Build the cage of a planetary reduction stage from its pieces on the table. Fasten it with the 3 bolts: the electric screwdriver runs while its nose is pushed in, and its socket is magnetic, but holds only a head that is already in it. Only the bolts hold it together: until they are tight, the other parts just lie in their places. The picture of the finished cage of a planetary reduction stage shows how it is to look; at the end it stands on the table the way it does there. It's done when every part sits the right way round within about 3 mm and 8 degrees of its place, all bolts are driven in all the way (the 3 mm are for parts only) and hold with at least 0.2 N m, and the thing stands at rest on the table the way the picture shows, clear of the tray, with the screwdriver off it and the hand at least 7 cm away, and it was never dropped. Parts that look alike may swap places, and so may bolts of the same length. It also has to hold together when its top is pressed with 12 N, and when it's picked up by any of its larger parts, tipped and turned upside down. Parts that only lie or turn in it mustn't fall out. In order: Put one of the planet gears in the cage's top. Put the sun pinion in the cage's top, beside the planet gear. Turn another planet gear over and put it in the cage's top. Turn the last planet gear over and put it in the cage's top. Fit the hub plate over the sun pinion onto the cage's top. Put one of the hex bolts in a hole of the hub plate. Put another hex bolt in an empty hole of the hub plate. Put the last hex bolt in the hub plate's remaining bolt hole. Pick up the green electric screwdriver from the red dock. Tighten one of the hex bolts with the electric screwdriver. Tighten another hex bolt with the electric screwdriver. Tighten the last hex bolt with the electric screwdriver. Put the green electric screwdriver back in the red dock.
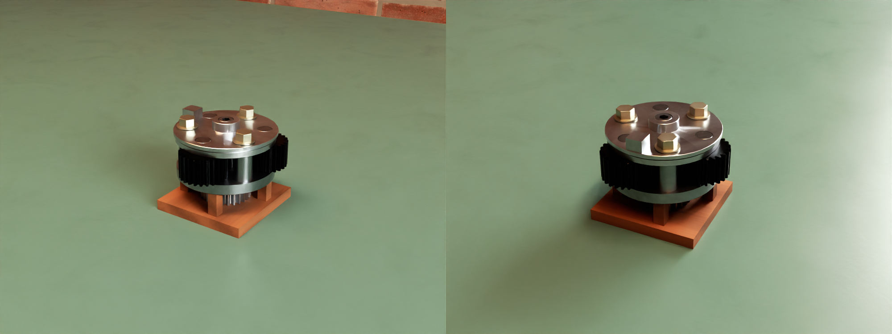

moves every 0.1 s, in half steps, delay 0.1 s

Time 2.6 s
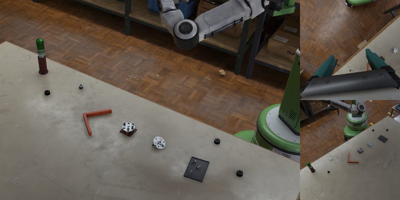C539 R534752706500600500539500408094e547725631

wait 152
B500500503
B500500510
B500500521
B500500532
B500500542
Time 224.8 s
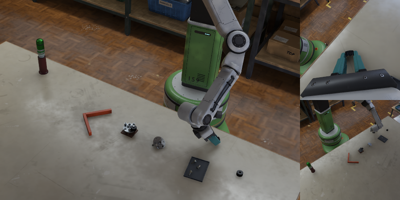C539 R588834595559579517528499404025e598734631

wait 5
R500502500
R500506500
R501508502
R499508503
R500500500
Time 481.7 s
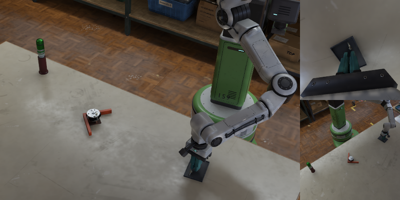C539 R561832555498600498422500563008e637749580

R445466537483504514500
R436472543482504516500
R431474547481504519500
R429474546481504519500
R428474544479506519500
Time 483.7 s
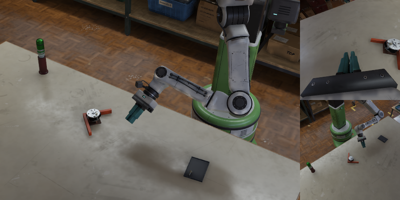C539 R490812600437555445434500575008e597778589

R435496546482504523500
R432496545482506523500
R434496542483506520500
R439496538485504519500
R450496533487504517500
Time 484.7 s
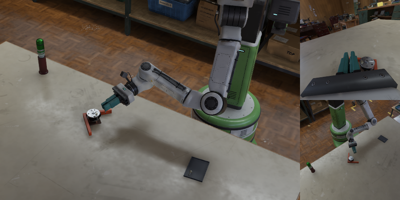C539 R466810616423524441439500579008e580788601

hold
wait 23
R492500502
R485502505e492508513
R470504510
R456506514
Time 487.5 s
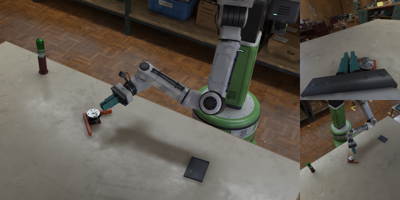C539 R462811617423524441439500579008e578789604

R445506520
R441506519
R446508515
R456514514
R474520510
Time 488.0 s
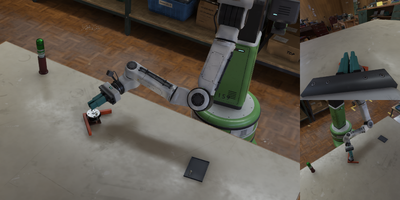C539 R449813621423524440439500579008e565789610

R487522506
R494516502
R498512501
hold
hold
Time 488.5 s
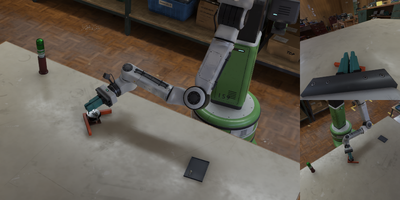C539 R447817622423524441439500579008e564790612

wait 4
R500502500
R500506500
R500508500
R500506500
R500504500
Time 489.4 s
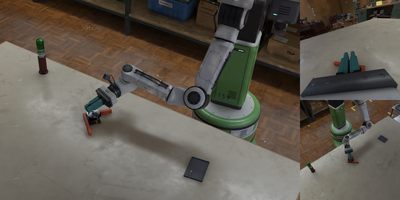C539 R447819622423524441439500579008e564790613

hold
hold
R500500500
R501504502
R501506502
R500508500
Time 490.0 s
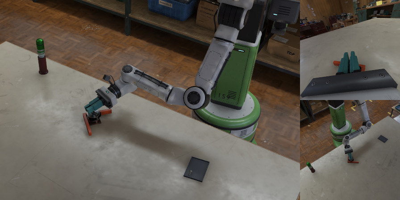C539 R447820622423524441439500579008e564790613

R500508500
R500506500
R498506501
hold
R500500500
hold
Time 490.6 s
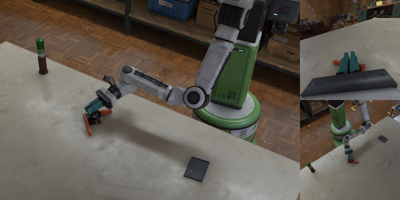C539 R447821622423524441439500579008e564790613

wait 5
R500500500500500500515
R500500500500500500506
hold
hold
hold
hold
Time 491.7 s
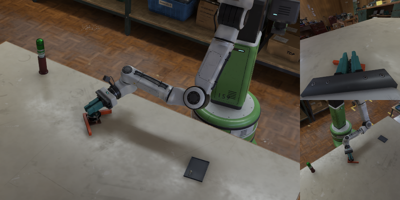C539 R447821622423524441439500579014e564790613

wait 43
R501494502
R503488501
R504482501
R505476503
R503478503
R503482501
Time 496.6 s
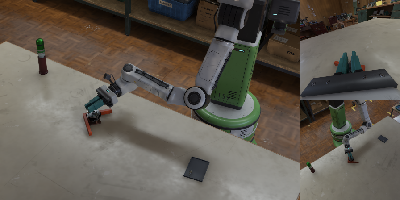C539 R447817622423524441439500579014e564790612

R500490500
hold
hold
hold
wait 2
Re489486485
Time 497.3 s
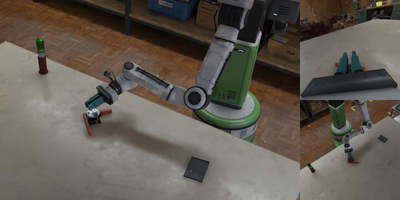C539 R448815622423524441439500579014e564790612

R501500502e473466467
Re459452458
Re456448461
Re456446466
Re453444471
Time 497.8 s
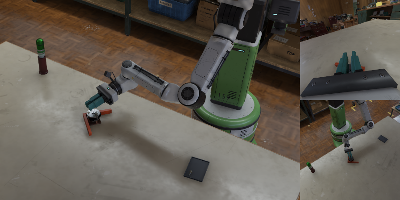C539 R448815623423524441439500579014e554778603

Re452444475
R500498500502500499500e452444482
Re463454489
hold
hold
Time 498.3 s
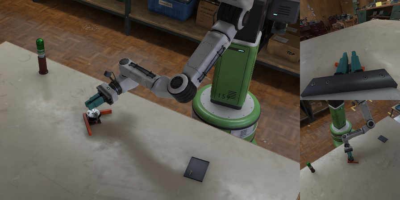C539 R448815623423525441439499579014e545767599

hold
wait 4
R505500496501498497516
R514500491506496492500
R528498483512492486500
R544498473522488476500
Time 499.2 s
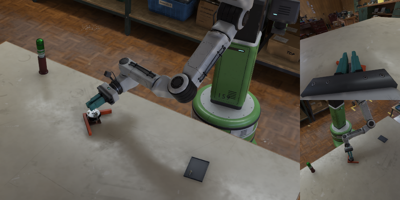C539 R451815621426531440437499577014e547766597

R556500465530484467500
R564500458535480464500
R568500455537478463500
R569500453538478463500
R570500455540476466500
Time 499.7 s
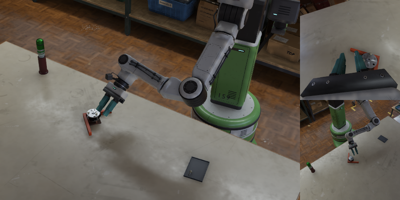C539 R467815610452568445424499565030e557764587

R568502457539468471500
R567504460536460476500
R567504460534450481500
R567504460531442486500
R565506460530440490500
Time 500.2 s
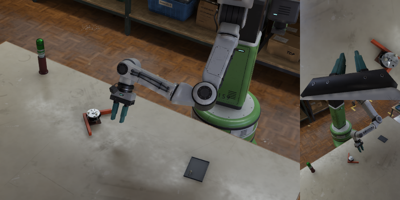C539 R485816599485590460405499531030e567767585

R565508460530440495500e542522501
R565510460530438497500e546504487
R565508460529438499500e550484473
R564506458526436502500e557476469
R563504461520434504500e563482474
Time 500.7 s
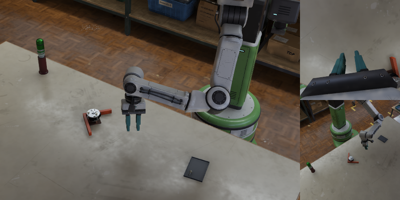C539 R501818589503598482403499475030e580767581

R562508463514432506500e563496486
R560510464510430505500
R559510462508428506500e563506501
R560510464506428506500
R560508464506428506500
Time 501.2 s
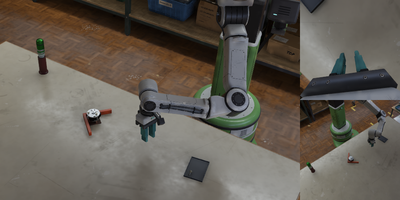C539 R517820579504600495437499422030e598768580

R561510466506428506500e563530526
R561510462504428505500
R561512462501428504500
R561512462501426504500
R561512462499426503500e551516528
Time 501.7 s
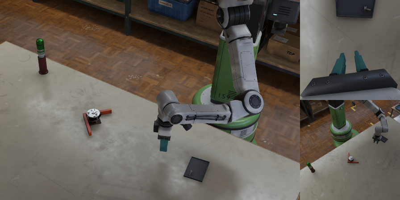C539 R535824568500600500506500400030e613777589

R563514461500428500500e548502518
R561516462500428500500
R559516462500426500500
R557516463499428498500
R557518463499430498500e522518529
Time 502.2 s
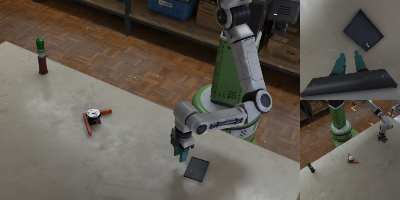C539 R549828559500600500561500421030e623781597

R552518467500438500500
R542518474500450500500
R526516483500466500500
R514512491500482500500
R506506498500492500500
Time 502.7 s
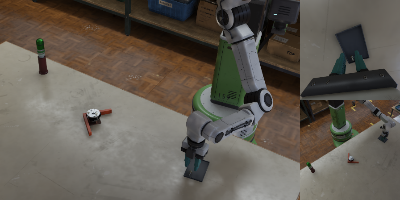C539 R559832553500600500587501451030e625784602

hold
R500500500
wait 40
R500500500500500500485
R501502502500498500500
R501504504498496501500
R501508504
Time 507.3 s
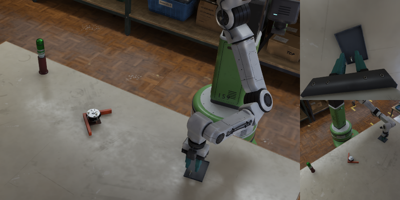C539 R559833554500600500588500452030e625785603

R503508501500498500500
R502510499
R500510500
R498510501
R500510500
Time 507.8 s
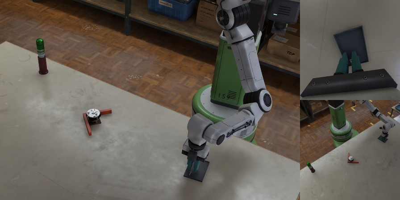C539 R559835554500600500589500454015e625786604

R500510500
R500510500
R500508500
R500500500
hold
hold
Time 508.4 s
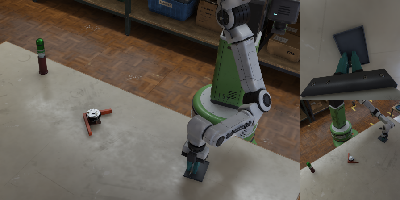C539 R559837554500600500589500453015e625786604

hold
hold
hold
R501500502500500500485
hold
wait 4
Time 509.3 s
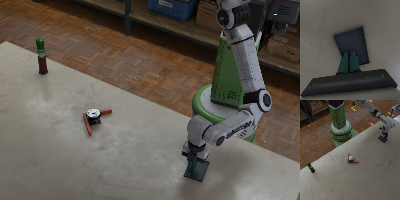C539 R559837554500600500589500454008e625786605

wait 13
R500498500
R500490500
R498482501500502500500
R494474506500510500500
R487468512500522500500
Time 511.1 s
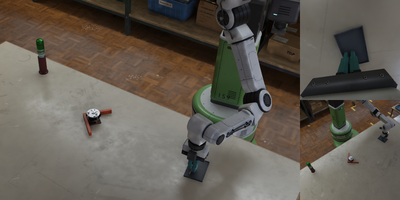C539 R559833554500600500587500451008e625785604

R478468522500540500500
R469472529500554500500
R460476534500566500500
R452478534500572500500
R448480535500574500500e483470459
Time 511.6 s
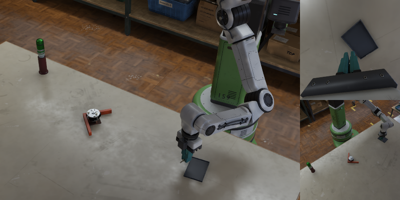C539 R550826561500600500553500415008e624780597

R446482536500576500500
R445480532500576500500
R445480530502574499500
R446480530501574497500
R448482529499574496500
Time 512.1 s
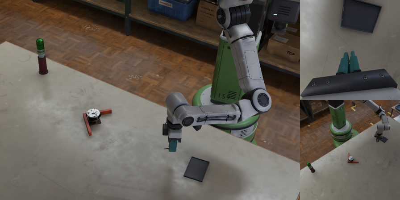C539 R536821570501600500487500401008e616772586

R451482530498576494500
R453484530496576493500
R449486531496574493500e444458463
R446486534494574494500
R445484537494574496500
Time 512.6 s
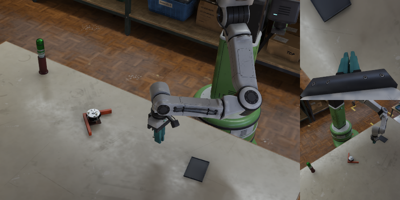C539 R522818578505600494427500431008e602762577

R443486537492574496500
R443488537486572494500
R443488537481570493500
R442490535475568495500
R441492533472564498500
